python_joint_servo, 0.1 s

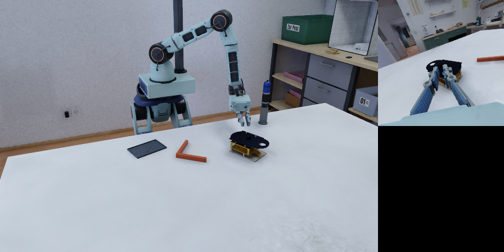R joints -50 57 3 115 -108 78 -8, 535 228 107, 92 -33 -20, -33 -94 0, 14. Torso joints 320. Base. Camera 1581 -430 663, -85 32 -43, 35 93 -1
arm.servo_j([-0.872, 0.989, 0.050, 2.010, -1.879, 1.366, -0.148])
arm.gripper.move(0.014)
torso.move(0.320)
base.move(0.000, 0.000, 0.000)

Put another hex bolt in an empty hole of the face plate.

arm.servo_j([-0.864, 0.980, 0.048, 2.019, -1.872, 1.360, -0.153])
